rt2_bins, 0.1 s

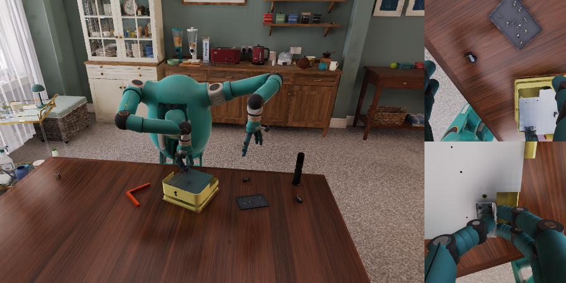R 303 98 109, -3 -3 -100, -32 -95 4, 0, tips 0 -7 145, 12 8 146, -12 7 147. L 332 441 272, 0 0 -100, 87 -50 0, 126, tips 0 75 145, 12 -74 147, -12 -74 147. Base. Camera 1554 379 922, -88 -10 -46, -11 99 1

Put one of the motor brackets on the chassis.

0 128 128 129 128 128 129 255 128 128 128 128 128 128 128 128 128 128 128 128 128 128 128 0 128 128 128 128 128 128 128 128 128 128 128 128
